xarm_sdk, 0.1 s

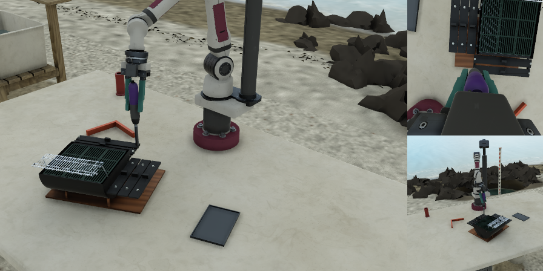R 328 -70 227, 24 12 -96, 43 -90 0, 29. Camera 1178 902 839, -68 -55 -49, -64 77 1
arm.set_servo_cartesian([327.7, -70.5, 226.9, -179.8, -15.8, 25.2])
arm.set_gripper_position(310)

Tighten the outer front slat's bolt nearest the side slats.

arm.set_servo_cartesian([327.7, -70.4, 222.8, -179.9, -15.8, 25.2])
arm.set_gripper_position(0)
